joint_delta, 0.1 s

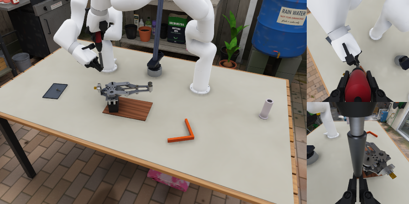R joints 12 -25 -24 159 52 68 -129, 340 -204 194, 0 85 -53, 100 -1 -1, 5. L joints 25 15 35 81 11 76 117, 341 -177 382, -18 -32 -93, -87 49 0, 37. Camera 1285 499 881, -72 -28 -64, -37 93 0

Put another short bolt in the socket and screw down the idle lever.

R500498501500499501502514 L501503500494499506502491
